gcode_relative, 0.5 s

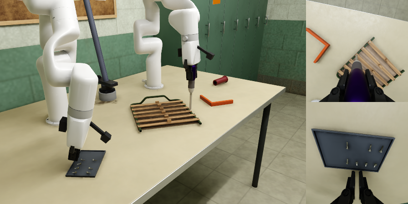R 444 -474 53, -21 -16 -97, 71 -71 -4, 8. L 492 124 205, 10 1 -100, 18 -98 1, 36. Camera 1127 -812 512, -64 68 -37, 73 68 -2

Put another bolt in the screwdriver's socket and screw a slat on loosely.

T1 G91 G1 X0.0 Y0.0 Z0.0 A0.0 B0.0 C0.0 S9.0
T2 G91 G1 X1.4 Y0.1 Z-1.3 A0.0 B0.0 C0.0 S0.0
